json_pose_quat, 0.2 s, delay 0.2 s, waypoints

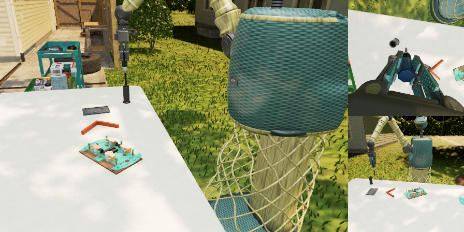R 572 -582 301, 1 0 -100, 19 98 0, 26. Base. Camera 777 937 599, -29 -87 -40, -95 31 3
{"arm": {"position": [0.572, -0.582, 0.301], "rotation": [0.005, 0.094, 0.996, -0.002], "gripper": 0.026}, "base": [0.000, 0.000, 0.000]}

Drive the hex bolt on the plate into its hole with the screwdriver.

{"arm": {"position": [0.586, -0.493, 0.311], "rotation": [0.003, -0.055, 0.999, 0.000], "gripper": 0.000}, "base": [0.000, 0.000, 0.001]}
